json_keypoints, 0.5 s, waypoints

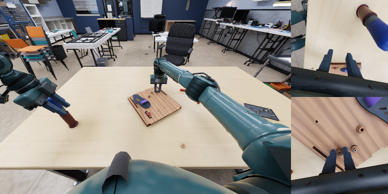R 647 -222 50, 0 0 -100, 20 98 0, 19. L 440 254 192, 1 -34 -94, 100 0 0, 34. Base. Head -12 42. Camera 111 -17 493, 73 -16 -67, -21 -98 0
{"right": {"points": [646.6, -221.8, 170.2, 642.7, -240.5, 50.2, 650.5, -202.5, 50.2]}, "left": {"points": [439.4, 294.7, 305.3, 466.9, 253.9, 192.6, 413.2, 253.8, 192.4]}, "base": [0.0, 0.0, 0.000], "head": [-0.211, 0.729]}

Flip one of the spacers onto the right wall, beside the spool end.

{"right": {"points": [646.7, -221.8, 162.1, 644.7, -231.2, 42.1, 648.8, -211.6, 42.2]}, "left": {"points": [439.4, 294.5, 305.3, 466.9, 253.7, 192.6, 413.1, 253.6, 192.4]}, "base": [-0.1, 0.3, 0.000]}
